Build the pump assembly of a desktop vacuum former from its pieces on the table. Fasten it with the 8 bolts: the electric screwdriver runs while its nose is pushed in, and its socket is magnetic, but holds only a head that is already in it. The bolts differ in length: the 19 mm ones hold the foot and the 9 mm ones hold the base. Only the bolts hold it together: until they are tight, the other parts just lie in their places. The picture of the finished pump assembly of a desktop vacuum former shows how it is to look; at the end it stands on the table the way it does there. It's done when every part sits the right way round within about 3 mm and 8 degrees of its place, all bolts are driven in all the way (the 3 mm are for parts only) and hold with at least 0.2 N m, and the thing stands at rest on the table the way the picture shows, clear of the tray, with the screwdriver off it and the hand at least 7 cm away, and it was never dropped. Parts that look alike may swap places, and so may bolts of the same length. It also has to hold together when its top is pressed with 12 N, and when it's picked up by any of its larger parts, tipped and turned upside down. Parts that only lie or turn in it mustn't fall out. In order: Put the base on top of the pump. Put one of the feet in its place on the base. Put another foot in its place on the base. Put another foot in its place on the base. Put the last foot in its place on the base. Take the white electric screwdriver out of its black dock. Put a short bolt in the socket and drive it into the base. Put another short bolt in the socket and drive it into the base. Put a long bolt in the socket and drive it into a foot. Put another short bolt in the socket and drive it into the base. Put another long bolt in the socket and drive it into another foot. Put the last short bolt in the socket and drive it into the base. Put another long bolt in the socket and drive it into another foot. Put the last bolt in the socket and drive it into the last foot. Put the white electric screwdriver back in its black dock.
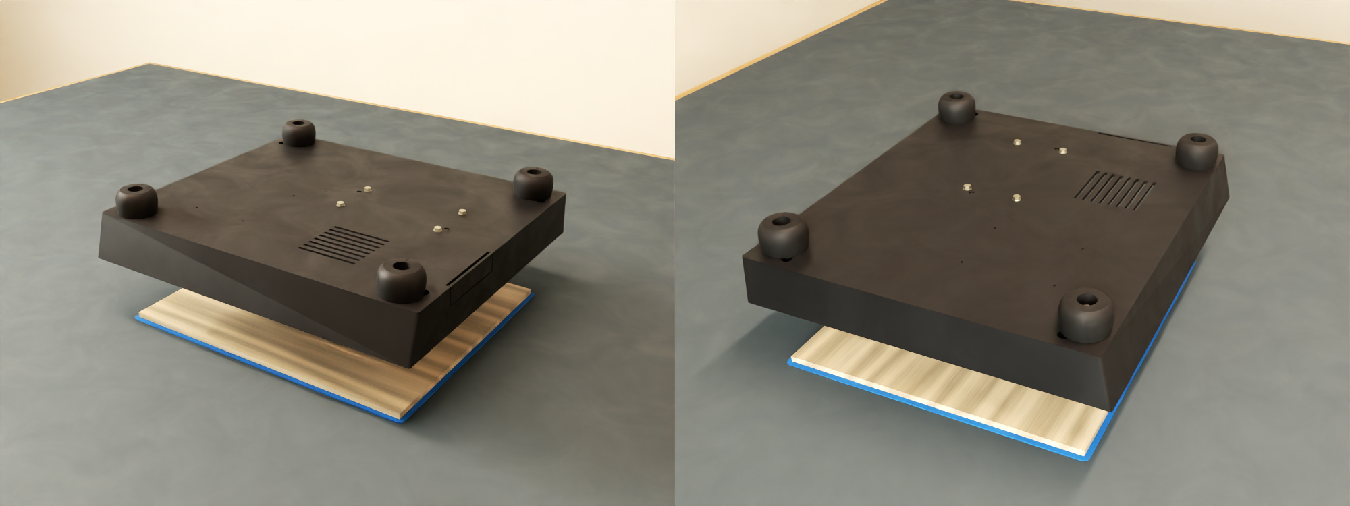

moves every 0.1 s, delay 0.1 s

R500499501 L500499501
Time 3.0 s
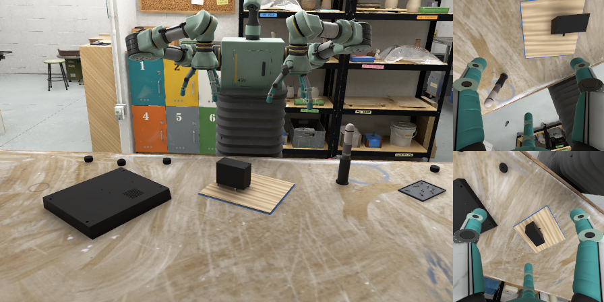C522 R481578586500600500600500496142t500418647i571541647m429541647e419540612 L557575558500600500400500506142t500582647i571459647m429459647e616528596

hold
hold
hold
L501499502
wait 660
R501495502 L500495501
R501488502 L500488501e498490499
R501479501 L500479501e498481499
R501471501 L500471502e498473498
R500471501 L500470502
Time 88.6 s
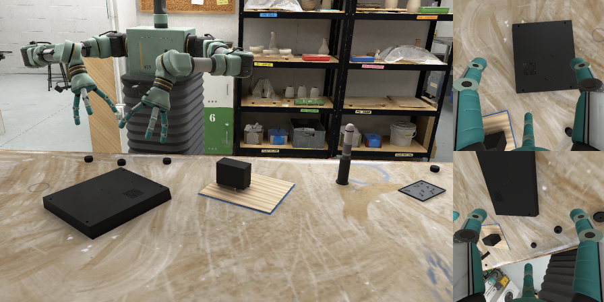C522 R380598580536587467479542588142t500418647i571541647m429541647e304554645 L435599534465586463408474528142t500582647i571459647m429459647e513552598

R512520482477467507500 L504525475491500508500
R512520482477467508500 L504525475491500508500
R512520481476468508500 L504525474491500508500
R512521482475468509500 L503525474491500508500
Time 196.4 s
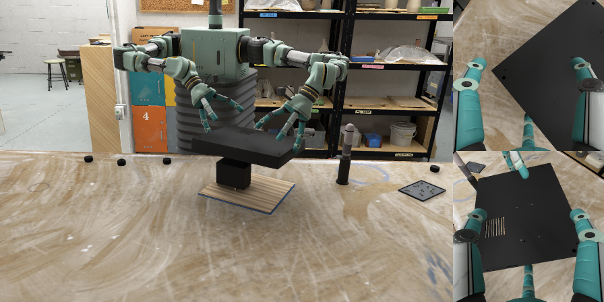C522 R497596564560565454421538451142t500418647i571541647m429541647e401553629 L542598529443578474433473569142t500582647i571459647m429459647e603556610

R506516498499500494500 L488519504505498503500
R506523497500500493500m532476506 L488526504506498502500
R505528497500500493500 L487530503507498502500
R505530497500500493500m532476506 L487532503507498502500m514534504
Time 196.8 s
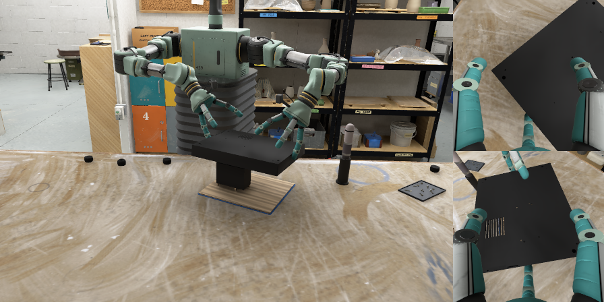C522 R497602564561565455422540452142t500418647i571541647m429541647e401557629 L541605529444579476432473568142t500582647i571459647m429459647e602557609

R505530498500500493500 L487533503507498502500
R505527498500501493500m532476506 L488531503506498502500
R506522498500501493500 L488525504
R507515498 L488518504505497503500
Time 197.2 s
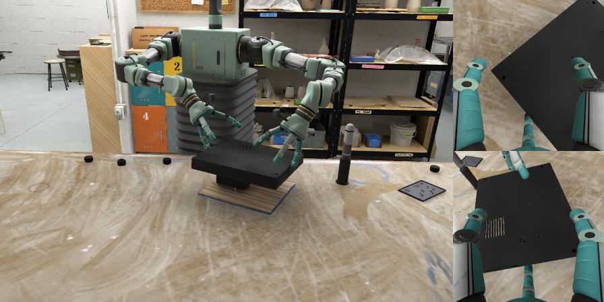C522 R496612563562565457422543454142t500418647i571541647m429541646e402564630 L541614528446581480432471567142t500582647i571459647m429459647e599561606

R507507499
hold
hold
hold
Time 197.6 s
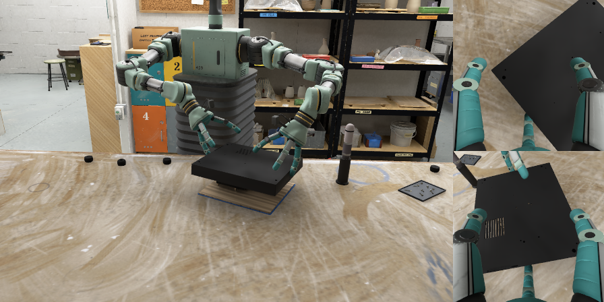C522 R496617563563565457423545455142t500418647i571541647m429541646e402568630 L540619528447582481431471567142t500582647i571459647m429459647e597563605

hold
Rm531476507 Lm513533504
hold
hold
hold
hold
Rm532476507 L490498505
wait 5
Lm512533504
hold
hold
Rm533476507
hold
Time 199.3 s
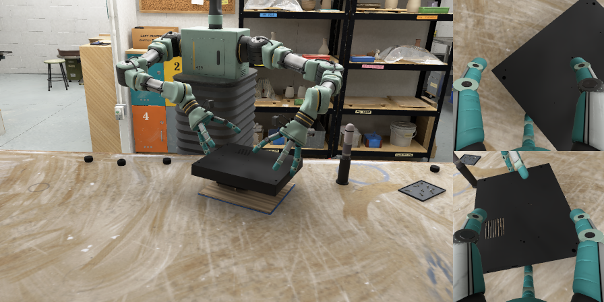C522 R496617563563565457423545455142t500418647i571541647m429541646e402568630 L540620528447582481431471566142t500582647i571459647m429459647e597563605

hold
Lm513532504
Rm533476508
hold
hold
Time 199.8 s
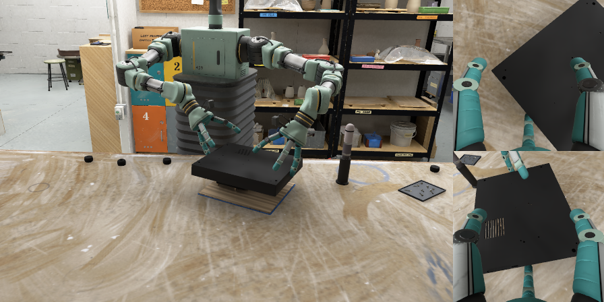C522 R496617563563565457423545455142t500418647i571541647m429541646e402568630 L540620528447582481431471567142t500582647i571459647m429459647e597563605

hold
hold
Rm533475507
hold
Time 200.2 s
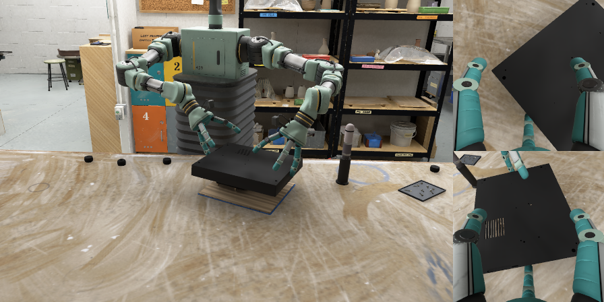C522 R496617563563565457423545455142t500418647i571541647m429541647e402568630 L540620528447582481431471567142t500582647i571459647m429459647e597563605

hold
hold
hold
Rm534475506
hold
hold
hold
Rm532476506 Lm514532504
hold
Rm531476506
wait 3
Rm530477506
Lm514531505
hold
Rm530477506
hold
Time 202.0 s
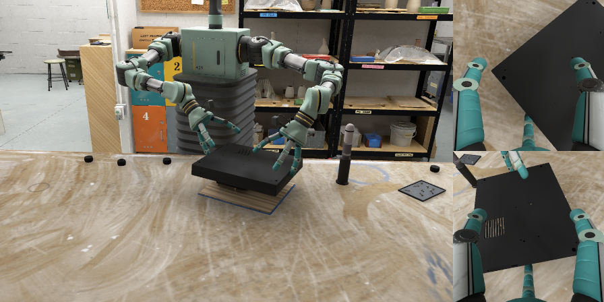C522 R496617563562565457423545455142t500418647i571541647m430541647e402568630 L541620528447582481431471567142t500582647i571459647m428459646e597563605

Rm529477506
Lm515532505
hold
hold
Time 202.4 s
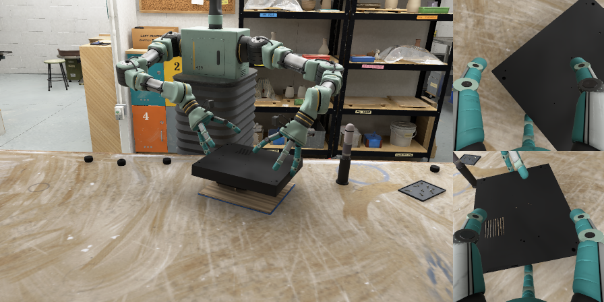C522 R496617563563565457423545455142t500418647i571541647m430541647e402568630 L540620528447582481431471567142t500582647i571459647m428459646e597563605

Rm529477506
L489498505
R508498499498500494500 L489501504504498503500m516532505
R508501499499500494500 L489504504
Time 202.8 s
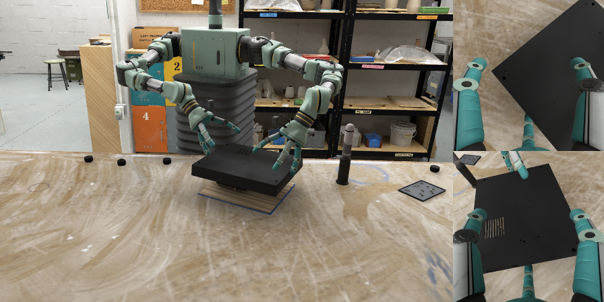C522 R496617563563565457423545455142t500418647i571541647m429541647e402568630 L540620528446582481431471567142t500582647i571459647m428459646e597563605

R508503499 L490506504504498503500
R508503499 L490506504504498503500
R508503499 L491505504
R508501500 L490503505
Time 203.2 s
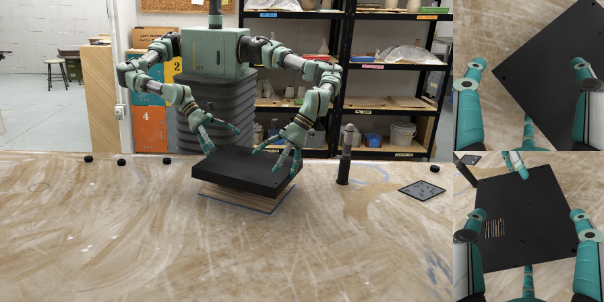C522 R496619563563565458423546456142t500418647i571541647m429541646e403570631 L540622527447583482431470567142t500582647i571459647m428459646e596564604

R509499500 Lm516532504
R509499500 L490500505
hold
Lm514531504
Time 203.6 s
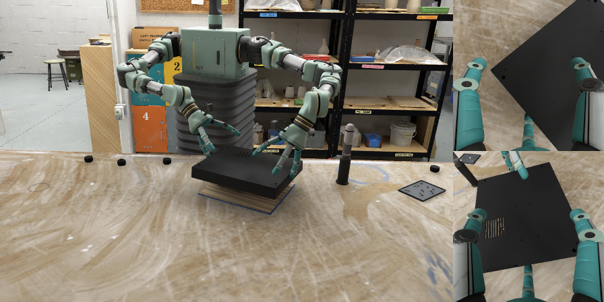C522 R496620563563566459423546456142t500418647i571541647m429540646e403570631 L540623528448583483431471566142t500582647i571459647m430460647e595564604

Rm525482506 Lm512526504
Rm525483507 Lm511526504
Lm511526504
Rm525483507 Lm511526504
Rm525483507
Lm510525504
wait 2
Rm525483507
Lm510525504
hold
Rm526484507 Lm509525504
hold
Lm509524504
R507498499m521485507 Lm508521504
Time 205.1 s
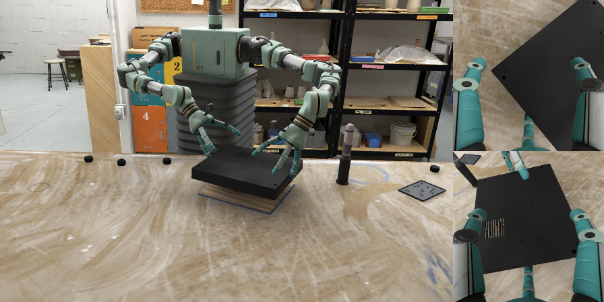C522 R496620563563565459423547456142t500418647i571541647m430541647e403570631 L540623528448584483431470566142t500582647i571459647m429460647e595564604

hold
Rm520485506
hold
Lm509522505
hold
hold
hold
hold
Rm520484506
hold
Lm510523504
hold
hold
hold
hold
hold
Lm510523505
hold
Rm520484506
Lm511523505
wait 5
Lm511524505
Rm520483507
hold
hold
Lm512524505
L492500504
R505499502 L494500503
R503500503 L496501503
R501502504 L498501502
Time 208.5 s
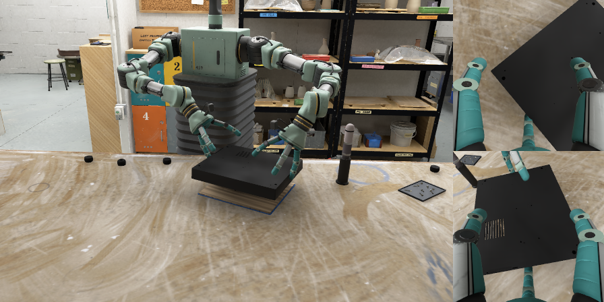C522 R496620562564565458423546455142t500418647i571541647m429541647e404570631 L540623528448583483431470566142t500582647i571459647m429459647e595564604

R500503504m517487506 L500501502m509520504
R499504505m516488505 L501501501
R498504505 L502502501m508517503
R497505505m512491504 L503502500m506515503
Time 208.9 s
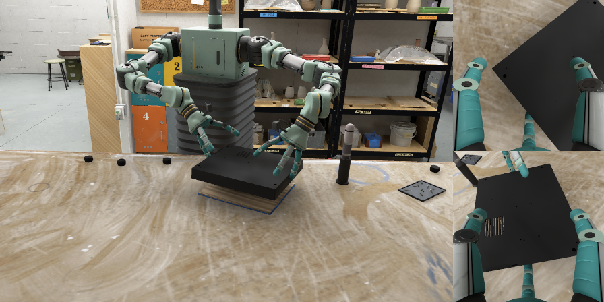C522 R495620563564564458424547455142t500418647i571541647m433538649e402571631 L541623527447583483431469566142t500582647i571459647m431462648e595564604

R497505506m509493503 L504502500m505513502
R496505506m506495502 L505501500m503510502
R494504507m503497501 L507501499m501508501
R491503508m500499500 L509500498m499506500
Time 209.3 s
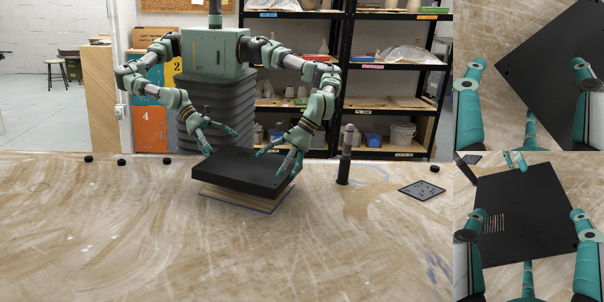C522 R493622565565563458424547455140t500418647i571541647m439534651e400573633 L543624526446583484431468565142t500582647i571459647m434469650e595565604

R488501509m497501499 L510499497m498500499
R488499509m493505498 L511498496m497495499
R489498508m491507496 L509497497m495488498
Rm492507497 L506497498m496488497
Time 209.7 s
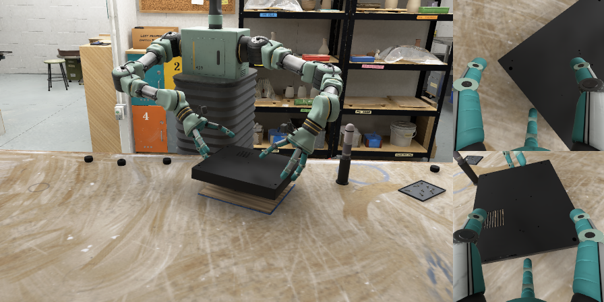C522 R490623567566562457425548455141t500418647i571541647m437534650e396575635 L546624525445582484431466564142t500582647i571459647m433472649e594565603

Rm495504497 Lm497491498
hold
R499499502m499501499 Lm499498499
hold
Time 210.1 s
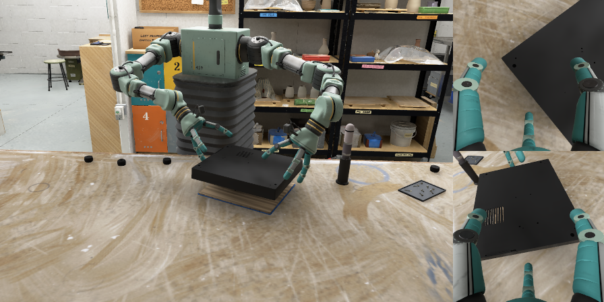C522 R489623568566562457425548455142t500418647i571541647m430540647e395575636 L548624524445582484431466564142t500582647i571459647m429461647e594565603

hold
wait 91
R499496502 L500496501
R498491503 L501491501
R497482504t500509500i493496500m507496500 L503480500t500491500i493504500m508504500
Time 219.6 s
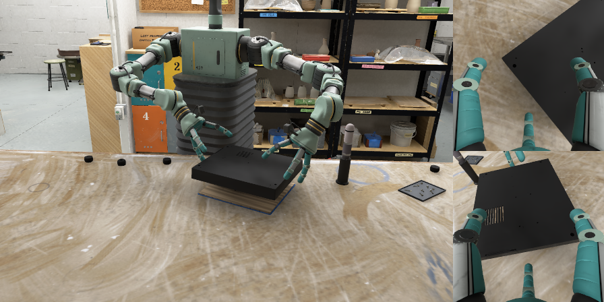C522 R489623568566562457425548455142t500418647i571541647m429541647e394575636 L548624524445582484431466564142t500582647i571459647m429460646e594565603

R494472505t500512500i490494500m511494500 L505467499t500488500i489506500m511506500
R487469510504502501500t500511500i490494500m510494500 L498460505503499503500t500489500i490506500m510505500
R476474519511506504500t500508500i491495500m509495500 L484460518508499507500t500492500i491505500m510505500
R466488528518510508500t500506500i491495500m510494500 L469468531513498511500t500494500i490506500m510505500
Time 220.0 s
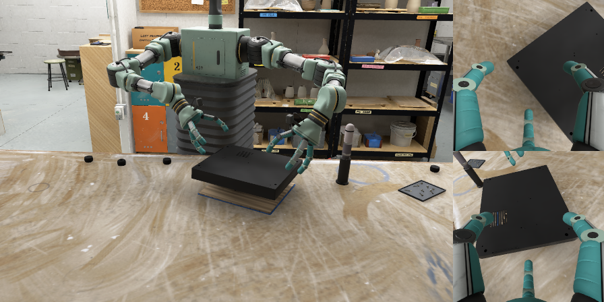C522 R486615569565563457424549456123t500430647i560535647m440535647e392571636 L549615524444581485431465563123t500570647i560465647m440465647e595562603

R460505535523514511500t500505500i491495500m510494500 L457477542517497514500t500495500i490506500m510506500
R456518538526516513500t500506500i491495500m510494500 L451484547519497516500t500494500i491505500m510506500
R455525539526518514500t500507500i491495500m510494500 L448489549520497517500t500493500i490506500m510506500
R454528539526520515500t500508500i491495500m510494500 L447491548521498517500t500492500i490506500m510506500
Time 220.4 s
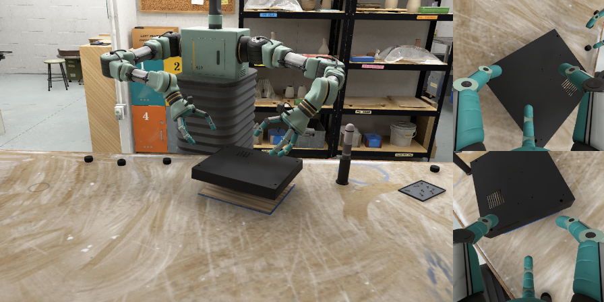C522 R474617579551579466414548480101t500438647i550529647m452528647e385562638 L536608537433574497436444553101t500562647i549472647m452472647e598560606

R455529539524521516500t500508500i490494500m510494500 L447491549521498516500t500492500i490506500m510506500
R454529539523522517500t500508500i490494500m510494500 L446491549522499516500t500492500i490506500m510506500
R455530540522522518500t500508500i490494500m511494500 L446490550522499516500t500491500i489506500m510506500e499510501
R455529541521522519500t500508500i489494500m510495500e501489498 L446491551522499515500t500491500i490506500m509505500
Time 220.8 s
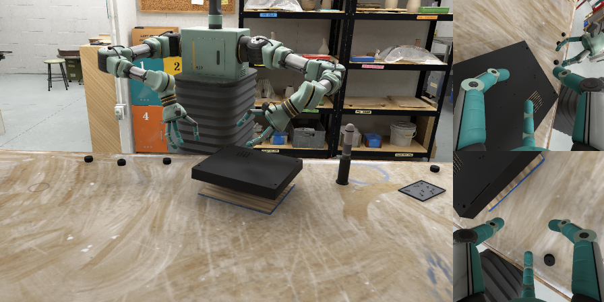C522 R459628592531593479407533512077t500448647i539522647m463521647e382557640 L519605552421560511447424536076t500552647i537479647m463479647e599564608

R456530541519523520500t500511500i495497500m505497500 L447492551522499515500t500489500i495503500m505503500
R460529536516521518500t500512500i495497500m503498500 L447492551522500515500t500488500i496502500m504502500
R467530529512517515500t500512500 L447492550522500515500t500488500
R477528520508512511500t500502499i494496499m505497499 L446491550522501514500t500497499i493504498m507504498
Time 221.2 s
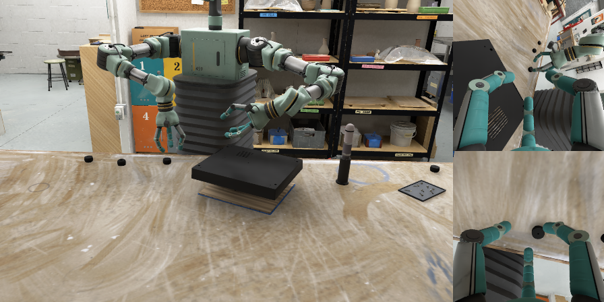C522 R445638604508600494408510539057t500461647i531518647m470517647e382554640 L502602568412543523460410516056t500539647i530483647m470483647e599568608

R487524512t500506498i488493497m511494497 L446492551523501514500t500492497i487508495m513507495
R495517506t500503500i499500500m500500499 L445491551523502514500t500498500i501500500m499500500
Ri503502500m497502500 L446492551523502514500e478530494
L449493549521503513500
